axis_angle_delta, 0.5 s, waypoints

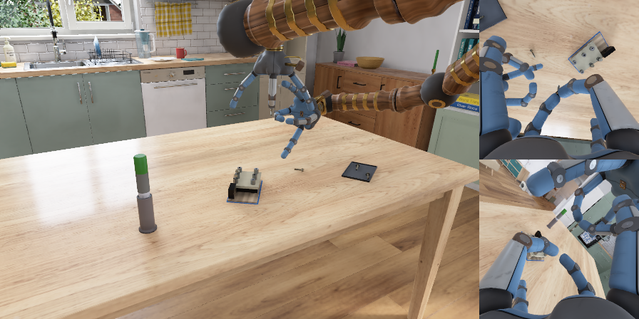R 741 -204 191, -3 100 -6, 100 3 0, 9, tips 0 -15 162, 128 0 171, 1 14 162, -133 0 168. L 743 -140 250, 1 0 -100, -64 77 0, 2, tips 0 11 162, 127 0 171, 0 -11 162, -126 0 171. Base. Camera 19 726 524, 66 -65 -38, -70 -71 0

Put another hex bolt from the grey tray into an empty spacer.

right position: -0.9 -1.4 -2.6; rotation: -0.83 -0.20 0.52 41.1; gripper: 1.3; thumb: 0.0 -0.1 0.0; index: 1.7 0.0 -1.2; middle: -0.1 0.2 0.1; ring: -1.2 0.0 -1.0
left position: -2.0 8.5 -5.6; rotation: -0.01 0.02 -1.00 12.5; gripper: 0.0; thumb: 0.0 -0.2 -0.2; index: 0.0 0.0 0.0; middle: -0.1 0.4 -0.3; ring: 0.0 0.0 0.0
base: 0.0 0.0 0.0
